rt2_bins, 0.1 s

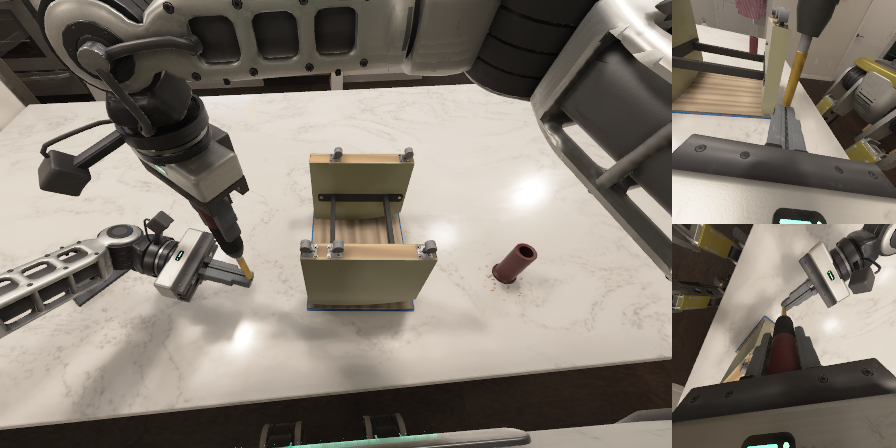R 339 125 1024, 0 0 -100, 65 76 0, 30. L 342 135 865, -25 -95 -20, -97 25 0, 1. Base. Head -4 53. Camera 114 -5 1307, 60 -4 -80, -7 -100 0

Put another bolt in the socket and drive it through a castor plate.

0 128 128 128 128 128 113 209 128 128 128 129 128 128 255 128 128 128 128 128
